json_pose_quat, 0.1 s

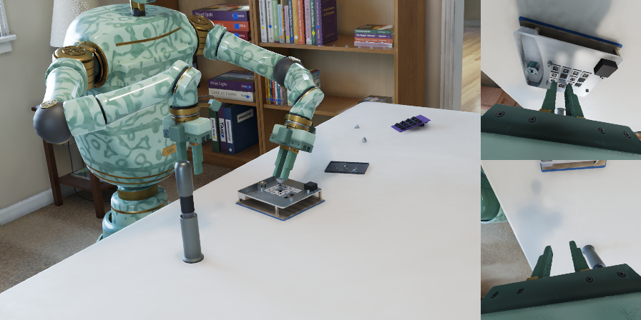R 451 -237 923, -1 0 -100, 100 -2 -1, 33. L 540 1 836, -10 -50 -86, 98 -19 -1, 17. Base. Camera 1481 -1357 1476, -58 74 -34, 80 59 -8
{"right": {"position": [0.451, -0.237, 0.923], "rotation": [0.004, -0.713, -0.702, 0.001], "gripper": 0.033}, "left": {"position": [0.540, 0.001, 0.836], "rotation": [0.164, 0.743, 0.616, -0.204], "gripper": 0.017}, "base": [0.000, 0.000, 0.000]}

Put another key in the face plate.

{"left": {"position": [0.542, -0.005, 0.827], "rotation": [0.171, 0.742, 0.614, -0.206], "gripper": 0.013}}
